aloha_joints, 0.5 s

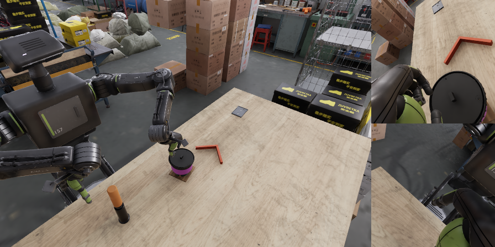R joints 114 20 -110 81 134 -112 -131, 417 -138 278, 5 -11 -99, -98 -21 -3, 96, tips 15 -13 123, 24 101 126, 6 106 125, -9 41 66, -21 39 59. L joints 102 38 -112 95 86 -109 160, 469 287 164, 0 -1 -100, 28 -96 1, 16, tips 18 -25 106, 17 -68 108, 6 -43 74, -10 -41 66, -21 -39 59. Torso joints 391. Base. Camera 940 -180 884, -51 58 -64, 76 65 -1
[1.779, 0.661, -1.957, 1.651, 1.502, -1.911, 2.786, 0.16, 0.018, -0.025, 0.106, 0.017, -0.068, 0.108, 0.006, -0.043, 0.074, -0.010, -0.041, 0.066, -0.021, -0.039, 0.059, 1.981, 0.354, -1.924, 1.420, 2.342, -1.949, -2.291, 1.00, 0.015, -0.013, 0.123, 0.024, 0.101, 0.126, 0.006, 0.106, 0.125, -0.009, 0.041, 0.066, -0.021, 0.039, 0.059, 0.391, 0.000, 0.000, 0.000]

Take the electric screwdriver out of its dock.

[1.779, 0.661, -1.957, 1.651, 1.501, -1.911, 2.786, 0.16, 0.018, -0.025, 0.106, 0.017, -0.068, 0.108, 0.006, -0.044, 0.075, -0.010, -0.041, 0.065, -0.021, -0.039, 0.059, 1.971, 0.370, -1.911, 1.340, 2.443, -1.905, -2.093, 1.00, 0.015, -0.008, 0.124, 0.024, 0.103, 0.125, 0.006, 0.102, 0.125, -0.009, 0.041, 0.066, -0.021, 0.039, 0.059, 0.391, 0.000, 0.000, 0.000]
